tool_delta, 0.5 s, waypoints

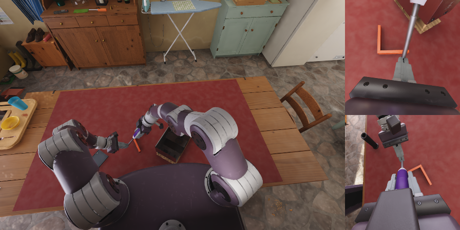R -209 816 386, -56 81 -18, -22 7 97, 31. L -307 937 354, 60 78 19, 30 0 -95, 2. Base. Camera 1808, 0 84 54, 100 0 0

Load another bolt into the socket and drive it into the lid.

R500501493499500508490 L500500500500500500498 B500500500
